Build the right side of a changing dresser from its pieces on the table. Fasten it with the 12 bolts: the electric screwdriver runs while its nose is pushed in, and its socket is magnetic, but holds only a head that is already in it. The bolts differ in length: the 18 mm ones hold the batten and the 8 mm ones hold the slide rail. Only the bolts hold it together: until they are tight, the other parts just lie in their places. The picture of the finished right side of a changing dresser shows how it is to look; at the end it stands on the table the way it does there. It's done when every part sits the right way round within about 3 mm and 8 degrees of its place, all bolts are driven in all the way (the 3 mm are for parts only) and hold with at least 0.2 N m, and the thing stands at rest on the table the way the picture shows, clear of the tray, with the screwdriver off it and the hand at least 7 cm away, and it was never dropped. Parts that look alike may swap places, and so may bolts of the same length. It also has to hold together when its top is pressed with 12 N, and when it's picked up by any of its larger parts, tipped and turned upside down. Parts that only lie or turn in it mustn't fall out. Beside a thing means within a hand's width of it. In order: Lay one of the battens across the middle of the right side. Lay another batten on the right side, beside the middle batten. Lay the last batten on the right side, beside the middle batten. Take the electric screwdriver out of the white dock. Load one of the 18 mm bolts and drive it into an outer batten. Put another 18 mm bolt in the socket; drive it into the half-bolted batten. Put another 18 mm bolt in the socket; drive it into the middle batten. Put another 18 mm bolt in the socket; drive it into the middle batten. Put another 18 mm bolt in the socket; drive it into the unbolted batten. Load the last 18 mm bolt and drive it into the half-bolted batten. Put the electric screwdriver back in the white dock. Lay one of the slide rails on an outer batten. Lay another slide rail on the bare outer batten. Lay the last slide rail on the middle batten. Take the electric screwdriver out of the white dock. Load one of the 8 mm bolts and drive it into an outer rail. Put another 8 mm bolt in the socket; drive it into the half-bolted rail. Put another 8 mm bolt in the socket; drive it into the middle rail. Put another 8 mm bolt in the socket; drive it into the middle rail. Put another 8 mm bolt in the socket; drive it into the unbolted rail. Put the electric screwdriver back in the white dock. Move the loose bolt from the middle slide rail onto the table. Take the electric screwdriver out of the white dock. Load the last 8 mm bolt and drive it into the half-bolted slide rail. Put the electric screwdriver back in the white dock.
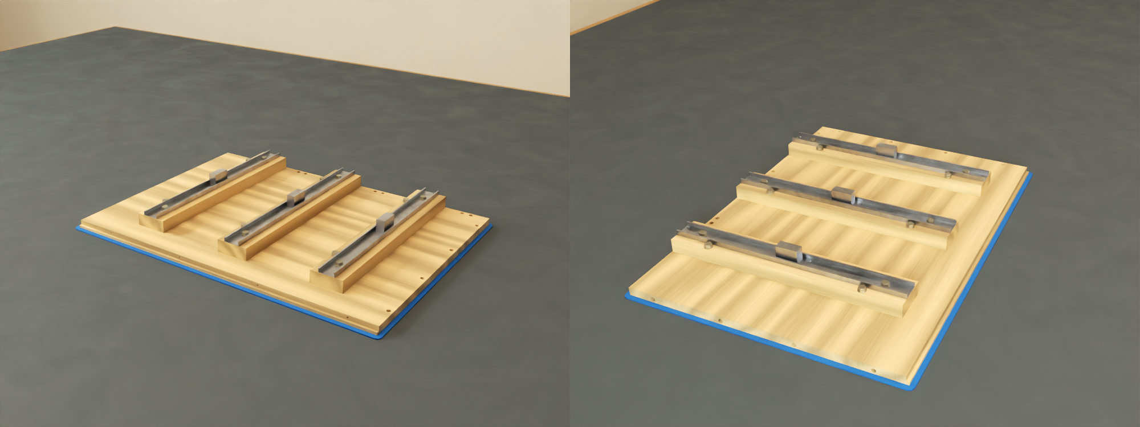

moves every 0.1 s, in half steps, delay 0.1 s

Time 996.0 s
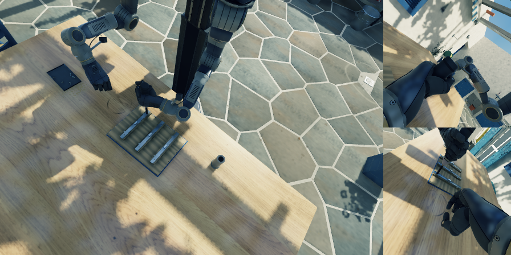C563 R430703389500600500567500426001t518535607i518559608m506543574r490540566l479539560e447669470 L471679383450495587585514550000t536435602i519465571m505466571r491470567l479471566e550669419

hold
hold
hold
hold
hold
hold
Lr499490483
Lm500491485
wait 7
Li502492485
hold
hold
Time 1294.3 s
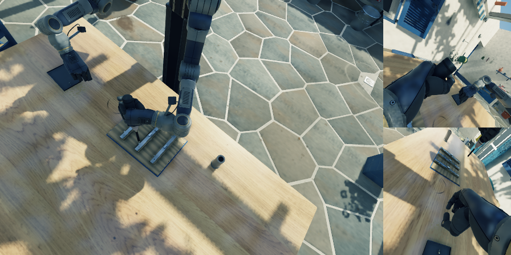C563 R407703400499600500567501426001t517535606i519559608m506543574r490540566l479539560e414665487 L462658344436516575576521561000t536437603i520465571m506466571r491471566l479471564e525669397

L508552469523490511500
L503544486510496505500
L501534497
L501522502499500498500
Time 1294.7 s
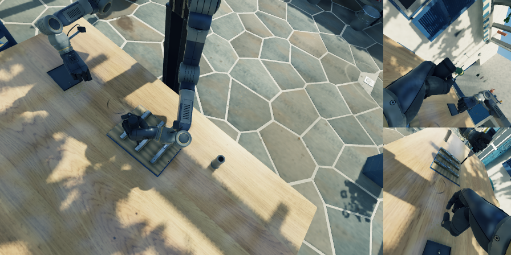C563 R407703400499600500567501426001t517535606i519559608m506543574r490540566l479539560e414665487 L464669335430493571570514570000t536437603i520465571m506466571r491471566l479471564e524668394

L501512502i501492484
Lm499490488l500488482
hold
L501498504497500497500
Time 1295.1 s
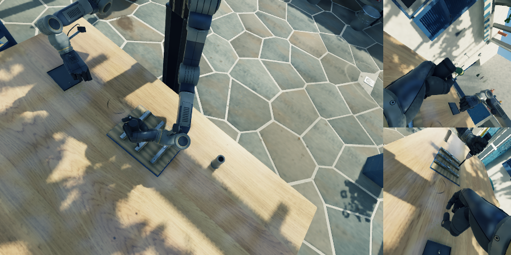C563 R407703400499600500567501426001t517535606i519559608m506543574r490540566l479539560e414665487 L464672335430492571570514570000t536437603i519465571m505466571r491471566l479471564e524668393

hold
Lr498487491
Lm500490488
hold
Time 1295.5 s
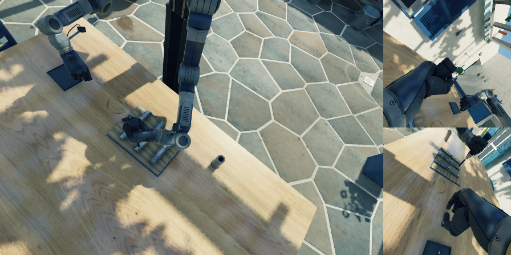C563 R407703400499600500567501426001t517535606i519559608m506543574r490540566l479539560e414665487 L464672335430493571570514570000t536437603i519465571m505466571r491471566l479471564e524668393

hold
Ll499488482
hold
Li502492484
hold
hold
Lm501490488
hold
hold
hold
hold
Lm500490488
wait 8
Lr499486492
hold
Lm499490488
Li501492485
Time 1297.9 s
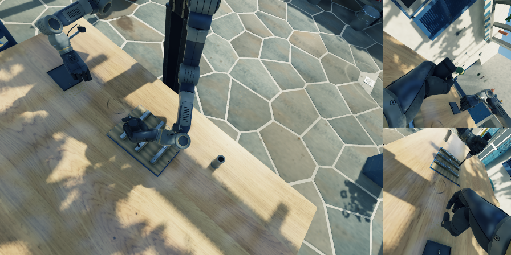C563 R407703400499600500567501426001t517535606i519559608m506543574r490540566l479539560e414665487 L464672335430493571570514570000t536437603i520465571m506466571r491470566l479471564e524668393

hold
Lr498487491
hold
hold
Lm500490488
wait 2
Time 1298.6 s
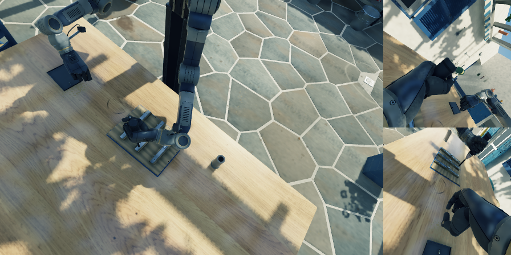C563 R407703400499600500567501426001t517535606i519559608m506543574r490540566l479539560e414665487 L464672335430493571570514570000t536437603i519465571m505466571r491471566l479471564e524668393

hold
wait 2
Lm501490488l499488483
L501498502i502492485
L501502502
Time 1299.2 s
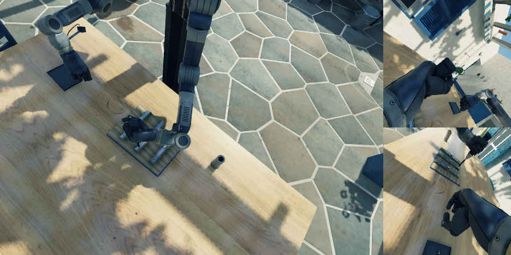C563 R407703400499600500567501426001t517535606i519559608m506543574r490540566l479539560e414665487 L464672335430493571570514570000t536437603i519465571m506466571r491470566l479471565e524668393

L499504504
L499504504499500498500
Ll499488482
L501500502
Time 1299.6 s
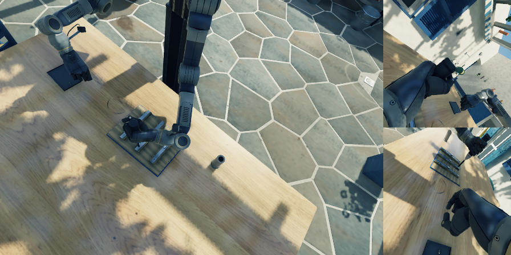C563 R407703400499600500567501426001t517535606i519559608m506543574r490540566l479539560e414665487 L464674336430493571570513570000t536437603i520465571m506466571r491470566l479471565e524668393

hold
Lm500491488
hold
hold
hold
hold
Lr499487490
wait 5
Lm499491488
hold
Lr498487491
hold
hold
Lm500491488
hold
hold
hold
Ll499488481
Lm501491488
hold
hold
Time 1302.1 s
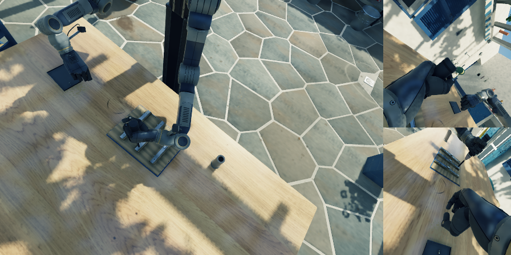C563 R407703400499600500567501426001t517535606i519559608m506543574r490540566l479539560e414665487 L464674335430493571570513570000t536437603i520465571m506466571r491471566l479471564e524668393

hold
hold
Lr499487491
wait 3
Lm500491487
L501500502500500500500
L501502502
L501502502
L501502502
L501502504
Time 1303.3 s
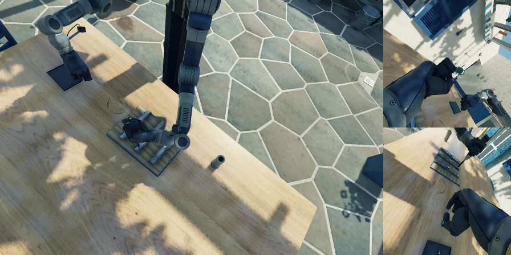C563 R407703400499600500567501426001t517535606i519559608m506543574r490540566l479539560e414665487 L464675335430492571570513571000t536437603i520465571m506466570r491471566l479471564e524668392

L501502504
Lr498487491
L501500504l500488482
L501500504m499490488
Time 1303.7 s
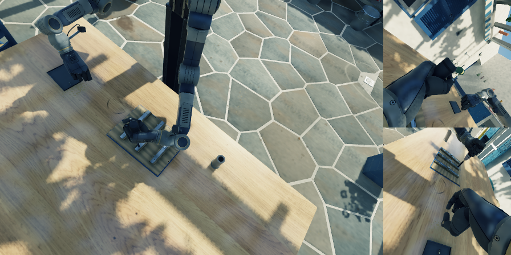C563 R407703400499600500567501426001t517535606i519559608m506543574r490540566l479539560e414664487 L464675336430493571570513570000t536437603i520465571m506466570r491471566l479471564e524668392

hold
L501500502
hold
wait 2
Li501492484m500491488
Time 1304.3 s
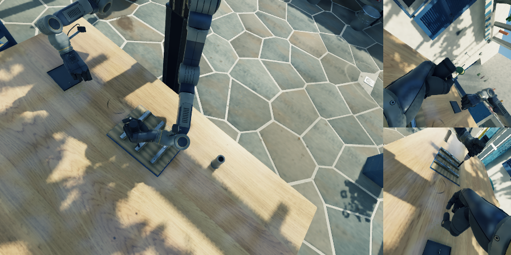C563 R407703400499600500567501426001t517535606i519559608m506543574r490540566l479539560e414664487 L464676336430493571570513570000t536437603i520465571m505466571r491471566l479471565e524668392

hold
Ll499488481
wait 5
Lm501491488
hold
hold
hold
hold
Li502492485
hold
Lm500491488
hold
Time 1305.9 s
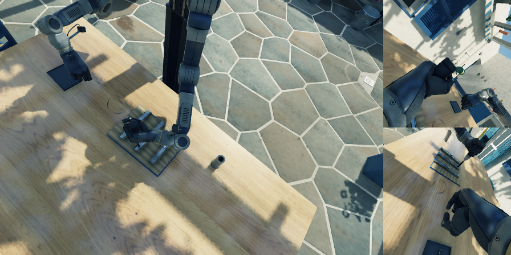C563 R407703400499600500567501426001t517535606i519559608m506543574r490540566l479539560e414664487 L464676336430493571570513570000t536437603i520465571m506466571r491471566l479471564e524668392

Ll499488482
Lr499487491
L502500499
hold
L499500498m499491488
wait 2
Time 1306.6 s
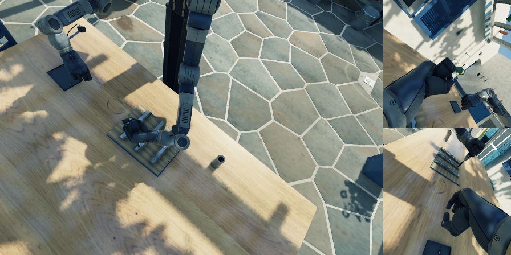C563 R407703400499600500567501426001t517535606i519559608m506543574r490540566l479539560e414664487 L464676335430493571570513570000t536437603i520465571m506466571r491471566l479471564e524668392

Li501492485
L503498501
Lr498487491
hold
hold
Lm500491488
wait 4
Lm501491488
hold
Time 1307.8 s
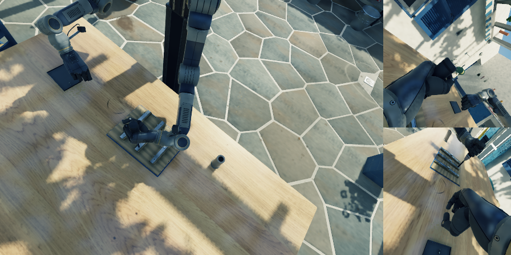C563 R407703400499600500567501426001t517535606i519559608m506543574r490540566l479539560e414665487 L464676335430493571570513571000t536437603i519465571m506466571r491471566l479471564e524668392

hold
hold
hold
hold
Li502492485
hold
Lm500491488
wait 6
Lm499491488
hold
hold
hold
hold
L501500502
L501502502
L501506502m500491488
L501508502
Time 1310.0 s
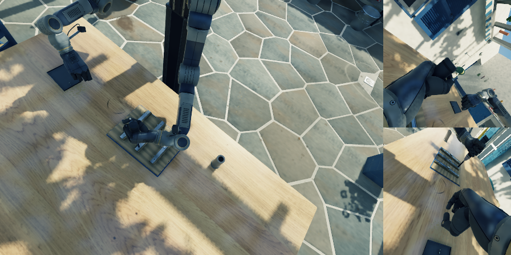C563 R407703400499600500567501426001t517535606i519559608m506543574r490540566l479539560e414664487 L464676335430493571570513571000t536437603i520465571m505466571r491471566l479471564e524668392

L499508503
R502500499 L501508502
Ll499488481
L501506502
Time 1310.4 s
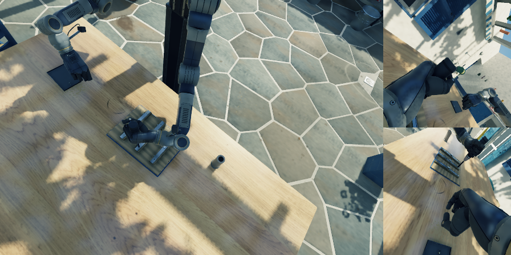C563 R407703400499600500567500426001t517535606i519559608m506543574r490540566l479539560e414664487 L463677336430494571570513570000t536437603i520465571m505466571r491471566l479471564e524668392

Lr499487491
hold
L502504499501500502500i501492485m500491488
hold
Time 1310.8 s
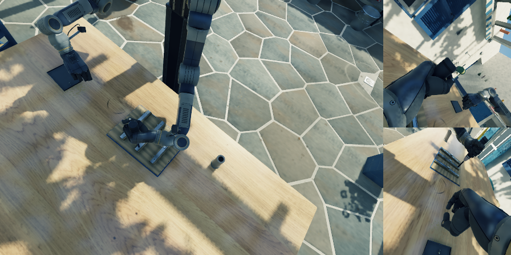C563 R407703400499600500567500426001t517535606i519559608m506543574r490540566l479539560e414664487 L463677336430494571570513570000t536437603i520465571m505466571r492471566l479471564e524668392

hold
hold
L503506501r498487491
hold
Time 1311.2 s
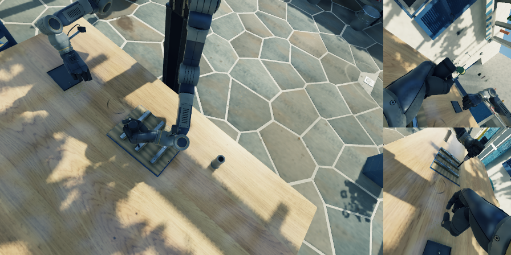C563 R407703400499600500567500426001t517535606i519559608m506543574r490540566l479539560e414664487 L463677336429494571570513571000t536437603i520465571m505466571r492471566l479471564e524668392

hold
hold
hold
hold
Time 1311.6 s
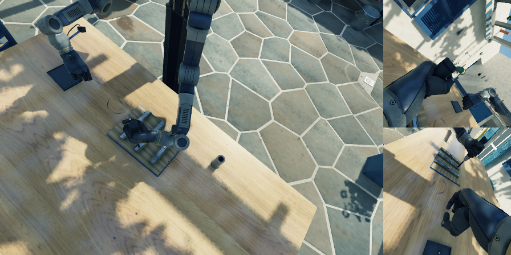C563 R407703400499600500567500426001t517535606i519559608m506543574r490540566l479539560e414664487 L463677336430494571570513571000t536437603i520465571m505466571r491471566l479471564e524668392

L500506500
hold
hold
Lm501491488
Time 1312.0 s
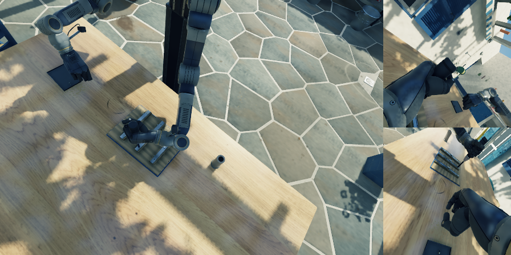C563 R407703400499600500567500426001t517535606i519559608m506543574r490540566l479539560e414664487 L463677336429494571570513571000t536437603i520465571m505466571r491471566l479471564e524668392

hold
hold
L503506501
hold
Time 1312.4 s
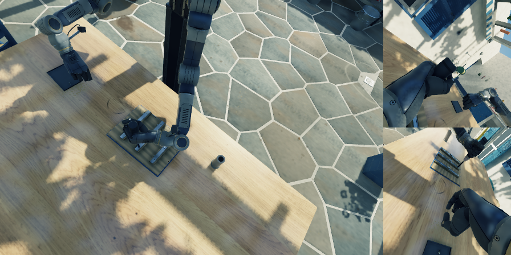C563 R407703400499600500567500426001t517535606i519559608m506543574r490540566l479539560e414664487 L463678336429494571570513571000t536437603i520465571m506466571r491471566l479471564e524668392

Lm500491488
hold
hold
hold
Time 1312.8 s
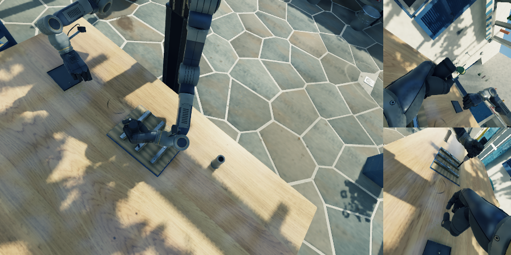C563 R407703400499600500567500426001t517535606i519559608m506543574r490540566l479539560e414664487 L463678336429494571570513571000t536437603i520465571m506466571r491470566l479471564e524668392

hold
Lm499491488
Li502492484
hold
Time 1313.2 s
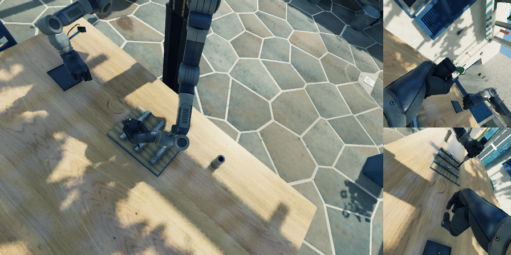C563 R407703400499600500567500426001t517535606i519559608m506543574r490540566l479539560e414664487 L463678336429494571569513571000t536437603i520464571m505466571r491470566l479471564e524668392

Lm500491487
hold
hold
hold
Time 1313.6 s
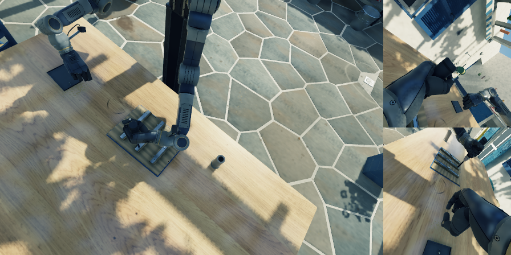C563 R407703400499600500567500426001t517535606i519559608m506543574r490540566l479539560e414664487 L463678336429494571570513571000t536437603i520464571m505466571r491470566l479471564e524668392

hold
hold
hold
Li501492484l499488482
hold
Lr498487490
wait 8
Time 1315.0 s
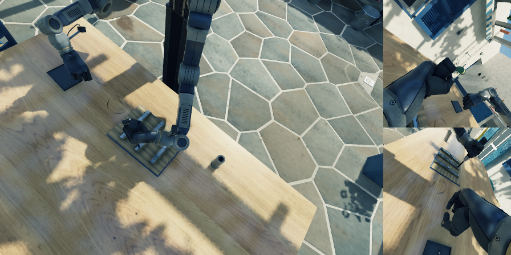C563 R407703400499600500567500426001t517535606i519559608m506543574r490540566l479539560e414664487 L463678336429494571570513571000t536437603i520464571m505466571r491471566l479471564e524668392

hold
hold
hold
hold
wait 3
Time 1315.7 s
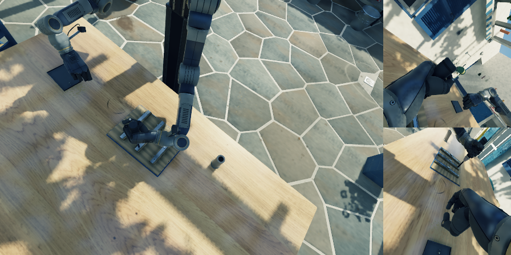C563 R407703400499600500567500426001t517535606i519559608m506543574r490540566l479539560e414664487 L463678336429494571570513571000t536437603i520465571m505466571r491471566l479471564e524668392

hold
hold
hold
hold
hold
Lr499487490
hold
hold
hold
hold
Li502493483
Lr498487491
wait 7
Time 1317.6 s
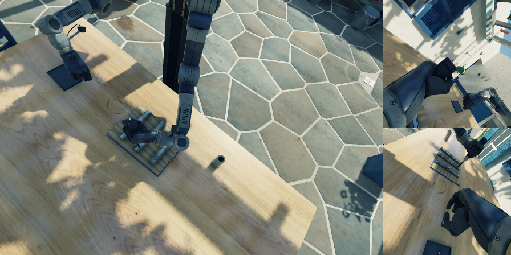C563 R407703400499600500567500426001t517535606i519559608m506543574r490540566l479539560e414664487 L463678336429494571570513571000t536437603i520465571m505466571r491471566l479471564e524668392

hold
hold
Li501492484
hold
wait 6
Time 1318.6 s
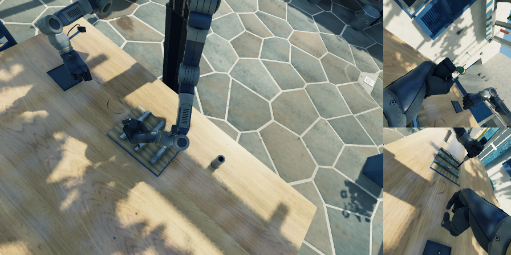C563 R407703400499600500567500426001t517535606i519559608m506543574r490540566l479539560e414664487 L463678336429494571570513571000t536437603i520465571m505466571r491471566l479471564e524668392

hold
hold
hold
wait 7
Li502492484
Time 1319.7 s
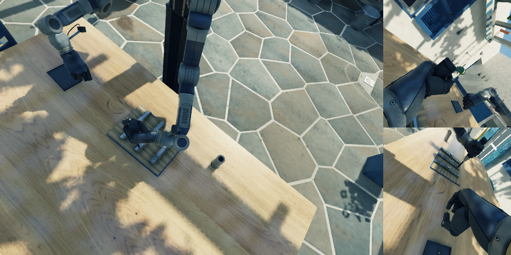C563 R407703400499600500567500426001t517535606i519559608m506543574r490540566l479539560e414664487 L463678336429494571570513571000t536437603i520465571m505466571r491471566l479471564e524668392

hold
hold
Lm501491487
hold
hold
Lm500491487
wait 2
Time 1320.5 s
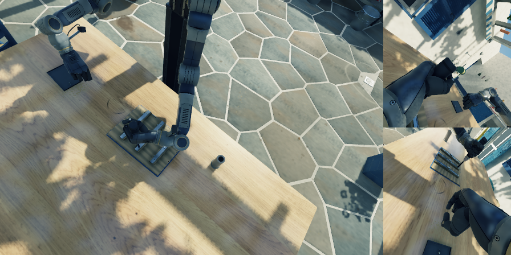C563 R407703400499600500567500426001t517535606i519559608m506543574r490540566l479539560e414664487 L463678336429494571570513571000t536437603i520465571m506466571r491471566l479471564e524668392

Li501492484
hold
hold
hold
hold
Lm499491487
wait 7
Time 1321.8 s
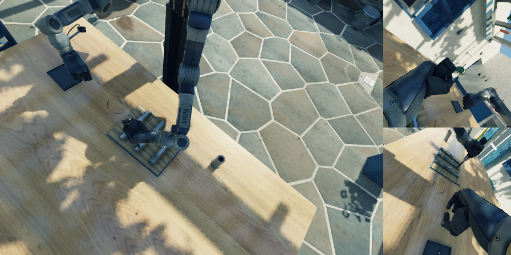C563 R407703400499600500567500426001t517535606i519559608m506543574r490540566l479539560e414664487 L463678336429494571570513571000t536437603i520465571m505466571r491471566l479471564e524668392

hold
Lm500491488
hold
hold
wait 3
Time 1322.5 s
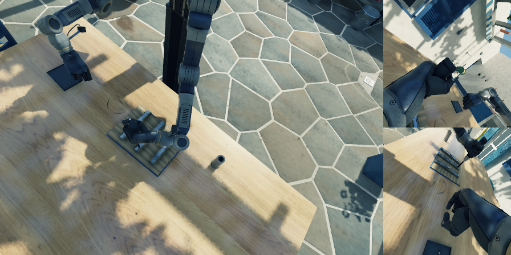C563 R407703400499600500567500426001t517535606i519559608m506543574r490540566l479539560e414664487 L463678336429494571570513571000t536437603i520465571m505466571r491471566l479471564e524668392

hold
hold
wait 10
R500498500500502500500
R496496501500508500500
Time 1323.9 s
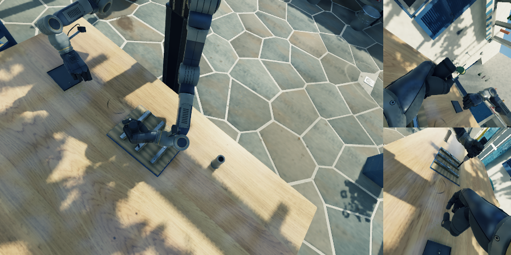C563 R407703400499600500567500426001t517535606i519559608m506543574r490540566l479539560e414664487 L463678336429494571570513571000t536437603i520465571m505466571r491471566l479471564e524668392

R491494503501518502500e508504510 L502502499i502492485
R484494504501532504500 L502498499m501491488
R481494505499546504500 L499496498503500501500
R474498505499556504500 L494496489508500497500
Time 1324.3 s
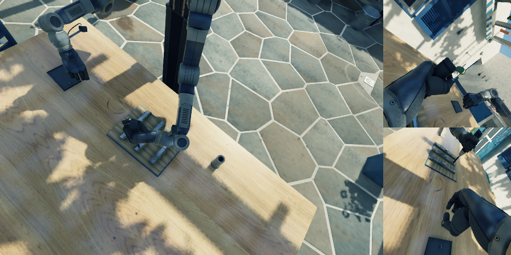C563 R404702401498600501556502417001t517535606i519559608m506543574r490540566l479539560e417666489 L463677336429494571570513571000t536437603i520465571m506466571r491471566l479471564e524668392

R470502506499560504500 L487496481514500491500
R469506507502562506500 L479498471519500487500
R469510507502562506500 L474500465524500483500m500491488
R467514508500562506500 L471504461527500482500
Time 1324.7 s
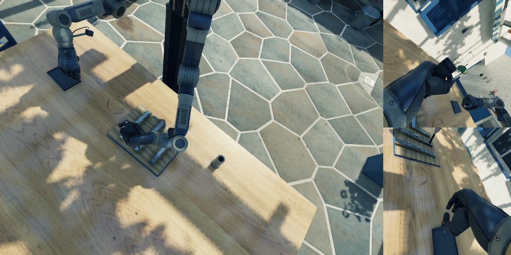C563 R398702402496600502514503401001t517535606i519559608m506543574r490540566l479539560e431670489 L460676331429492570570502571000t536437603i520465571m506466571r491471566l479471564e524667389

R467516508500562506500 L471508461527500480500
R469516507500560506500 L472508463525500480500
R469516507500560506500 L473508467522498484500
R469516507502562506500 L480500473517498488500
